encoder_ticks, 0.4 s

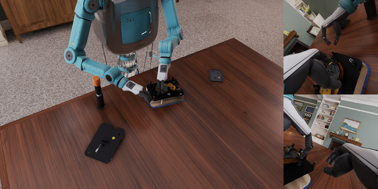R joints 7 31 -20 106 26 -23 25, 523 -176 846, 44 44 -78, 86 5 51, 17, tips 15 31 125, 24 62 126, 7 63 126. L joints 38 1 -49 92 15 -75 10, 481 -54 838, 4 5 -100, -75 66 0, 61, tips 15 -7 125, 21 -82 125, 4 -83 125. Torso joints 310. Base. Camera 1170 -635 1698, -58 38 -72, 54 84 0
2132,2396,1826,3253,2346,1788,2333,17,15,31,125,24,62,126,7,63,126,2478,2064,1493,3099,2215,1191,2164,61,15,-7,125,21,-82,125,4,-83,125,310,0,0,2048

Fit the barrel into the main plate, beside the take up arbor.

2132,2396,1826,3253,2346,1788,2333,17,15,31,125,24,62,126,7,64,126,2466,2053,1507,3099,2199,1185,2154,46,16,-33,122,21,-67,124,4,-75,124,310,0,0,2048
